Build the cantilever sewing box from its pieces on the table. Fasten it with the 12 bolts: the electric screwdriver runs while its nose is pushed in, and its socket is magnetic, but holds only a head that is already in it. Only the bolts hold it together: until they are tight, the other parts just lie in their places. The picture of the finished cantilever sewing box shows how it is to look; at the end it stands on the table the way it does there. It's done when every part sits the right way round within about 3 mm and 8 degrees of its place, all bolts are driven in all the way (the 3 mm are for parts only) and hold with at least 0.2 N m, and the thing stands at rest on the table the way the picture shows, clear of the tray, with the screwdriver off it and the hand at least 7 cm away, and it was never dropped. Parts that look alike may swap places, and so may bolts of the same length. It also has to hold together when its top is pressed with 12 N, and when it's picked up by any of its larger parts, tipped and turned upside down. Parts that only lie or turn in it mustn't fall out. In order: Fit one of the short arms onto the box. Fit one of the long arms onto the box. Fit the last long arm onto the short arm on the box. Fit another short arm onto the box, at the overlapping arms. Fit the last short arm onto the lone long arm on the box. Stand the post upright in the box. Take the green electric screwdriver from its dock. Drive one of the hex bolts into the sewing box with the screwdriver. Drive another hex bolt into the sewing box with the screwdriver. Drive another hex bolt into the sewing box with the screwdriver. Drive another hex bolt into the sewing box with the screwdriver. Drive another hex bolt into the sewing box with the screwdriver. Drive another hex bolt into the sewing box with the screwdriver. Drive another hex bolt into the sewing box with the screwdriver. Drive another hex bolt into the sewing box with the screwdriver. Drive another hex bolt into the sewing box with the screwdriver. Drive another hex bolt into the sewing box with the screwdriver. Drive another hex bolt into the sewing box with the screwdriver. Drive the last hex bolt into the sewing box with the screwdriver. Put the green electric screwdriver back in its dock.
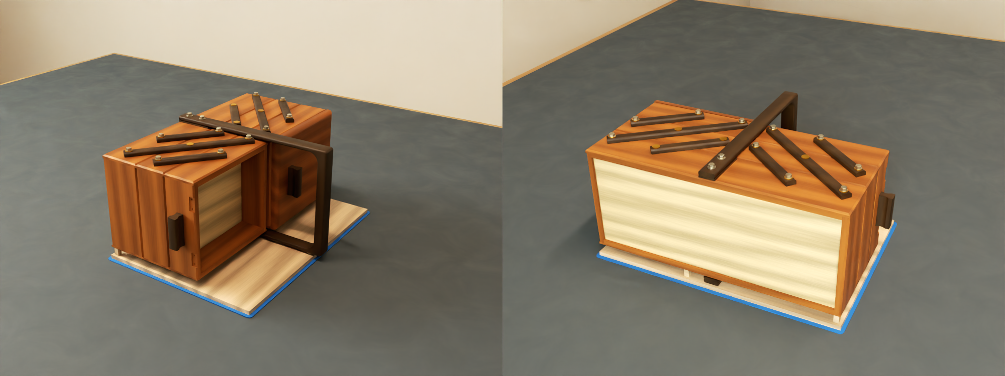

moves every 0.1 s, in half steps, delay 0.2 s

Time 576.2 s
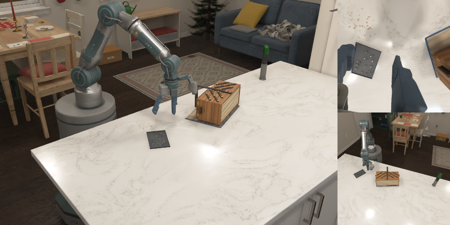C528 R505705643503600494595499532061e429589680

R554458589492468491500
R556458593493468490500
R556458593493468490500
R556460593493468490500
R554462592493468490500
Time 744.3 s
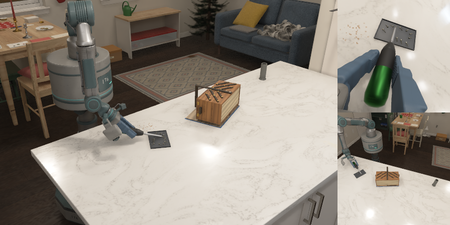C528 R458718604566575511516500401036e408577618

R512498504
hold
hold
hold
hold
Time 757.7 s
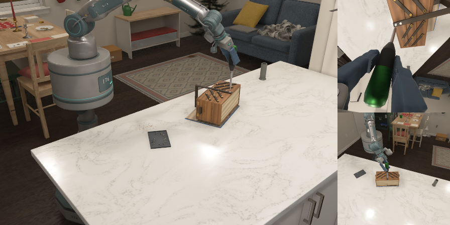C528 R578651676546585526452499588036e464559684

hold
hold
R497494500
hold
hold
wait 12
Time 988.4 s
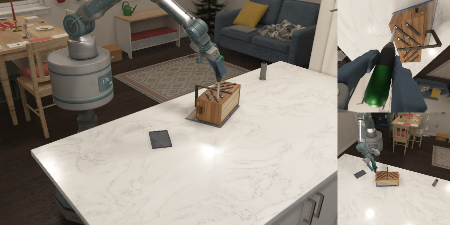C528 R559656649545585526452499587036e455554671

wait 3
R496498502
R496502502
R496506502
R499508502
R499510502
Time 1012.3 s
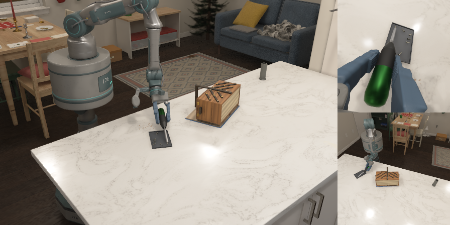C528 R486718632512574434402500483036e470576677

hold
hold
hold
hold
hold
hold
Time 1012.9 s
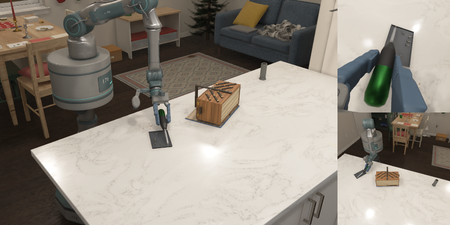C528 R486718630512575434402500483036e469575676

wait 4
R497498500
R497500500
R498502499
R500502497
hold
hold
R498500496
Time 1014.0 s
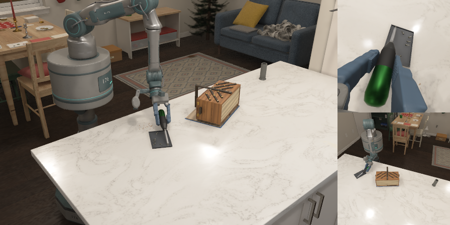C528 R486718630512574434402500483036e469576676

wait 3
R498502496
hold
hold
R499500494
hold
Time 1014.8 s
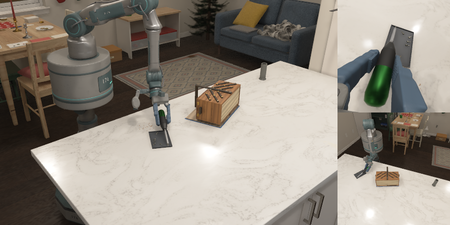C528 R486719629512574434402501482036e469577676

hold
hold
R499502494
hold
hold
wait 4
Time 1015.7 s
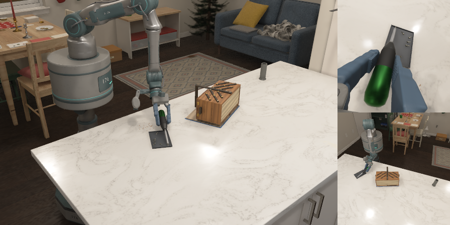C528 R486719629512574434402500483036e469577676

hold
hold
hold
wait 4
R497494500
R496484509
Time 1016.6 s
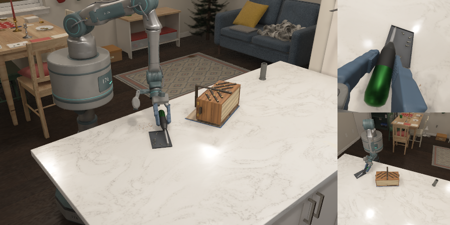C528 R486719629512574434402500482036e469577675

R493476522
R492476534
R491480543
R491486543
R493490530
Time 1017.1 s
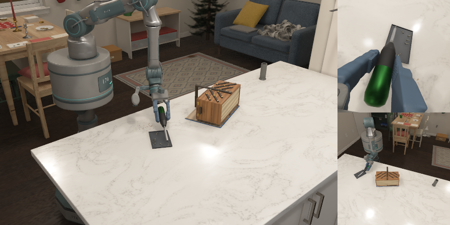C528 R485715635512575435401500483036e469572680

R495496514
hold
hold
hold
hold
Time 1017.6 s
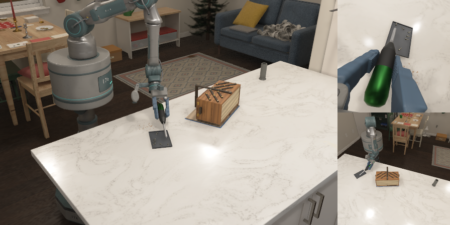C528 R484714639512575435402500483036e470571683

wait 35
R500492503
R506486502498504499500
R510486503498508499500
R511502495
R507514490500504500500
R502512491
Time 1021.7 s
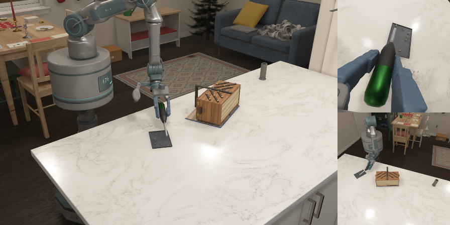C528 R486713639509574434401500486036e470571685

hold
hold
hold
hold
hold
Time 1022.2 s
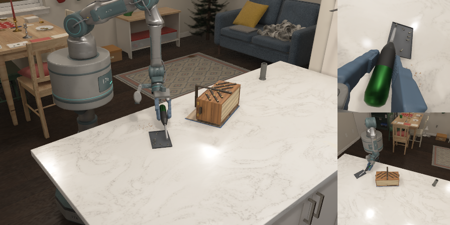C528 R487715637509574434401500487036e471573684

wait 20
R498498496
R498502489
R500506483
R503506480
R501506481
R499506482
R499502484
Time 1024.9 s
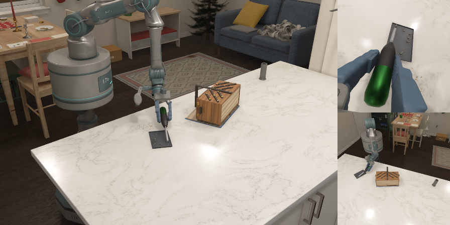C528 R487718633509575434401500487036e470575680

R501498486
R500498490
hold
hold
hold
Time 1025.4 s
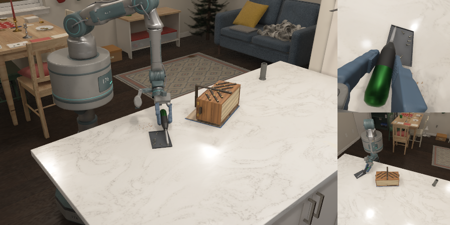C528 R488718630509574433401500487036e470576678

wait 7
R498496499
R497494500
hold
hold
R497496500
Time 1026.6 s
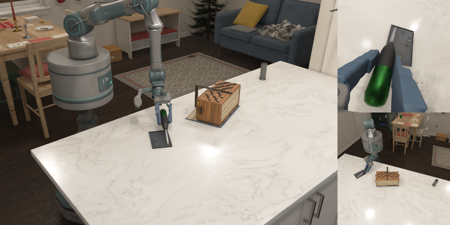C528 R487718630509574434401500487036e470576678

R497498500
hold
hold
hold
hold
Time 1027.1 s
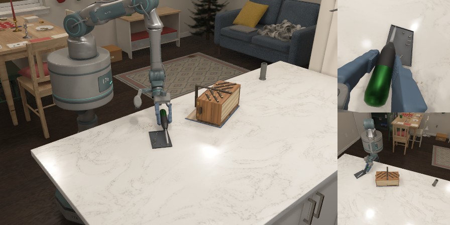C528 R487718630509574434401500487036e470576678

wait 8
R498498499
R498500499
R500502497
R498502496
R499502494
hold
hold
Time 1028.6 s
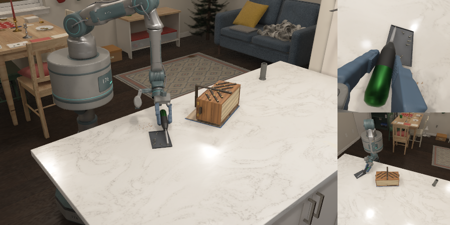C528 R487719630509574433401500487036e470577677

hold
R498502496
hold
R499502494
hold
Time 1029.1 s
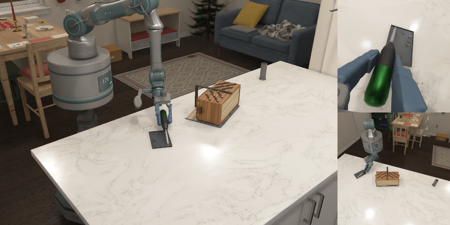C528 R487719630509573433401500487036e470577677

hold
R496502495
hold
hold
R496502495
hold
R498502493
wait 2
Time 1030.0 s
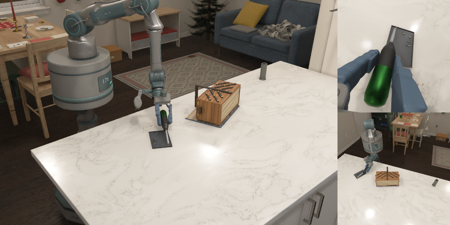C528 R488719629510573433401500486036e470577677

R496502495
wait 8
R496500495
R495492504
R494482515
R493476530
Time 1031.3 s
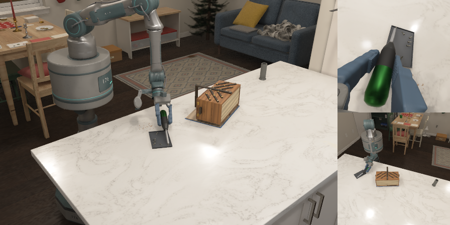C528 R488719629510573433401500486036e470577677

R493474540
R494480542
R495488541
R497492525
R496496512
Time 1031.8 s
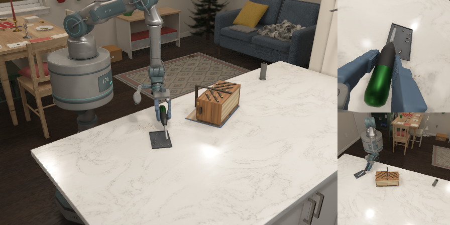C528 R486714637509574434401500487036e470572684

hold
hold
hold
hold
hold
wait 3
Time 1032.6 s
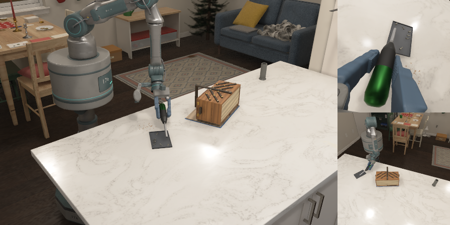C528 R486714639509574434401500487036e471572685

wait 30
R500494500
R504484501500506500500
R510472500503512500500
R522470501506522499500
R532476501508530499500
R539482501510536500500
R542482501511538498500
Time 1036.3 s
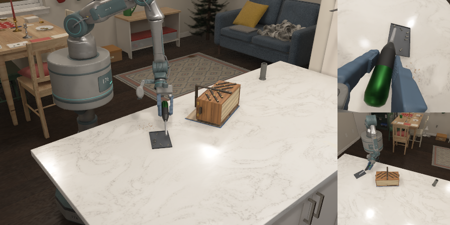C528 R490710639499577436400500501036e469568687

R542482494511540495500
R543482489511544495500
R546480482512550494500
R551478478513554492500
R550476465514558491500
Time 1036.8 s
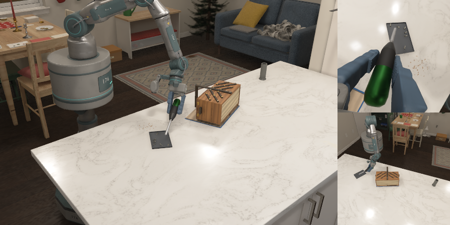C528 R501706637478583448408499538036e470570684

R548476458514560488500
R543476452512562487500
R537478450511560485500
R529480447509560484500
R524478443506560485500
